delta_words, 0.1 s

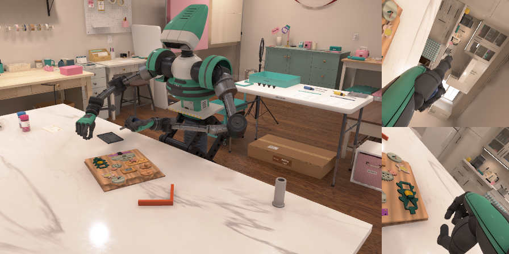R -497 623 1531, -7 95 -32, -16 -32 -93, 3, tips 17 34 106, 18 60 108, 6 43 74, -10 40 66, -22 39 59. L -274 441 1413, -67 -73 -12, 46 -54 71, 0, tips 66 -95 79, 22 -39 75, 5 -37 75, -11 -33 70, -28 -42 73. Base. Camera 713, 1 34 94, 100 -2 0

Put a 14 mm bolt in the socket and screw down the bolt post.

R right 1 down 10 away 47 tipaway 3 ccw 13 tipleft 1 close 1t500500500i500500500m500500499r500500500l500500500 L up 1 away 1 tipaway 0t498500500i500500494m500498494r500498494l500500499
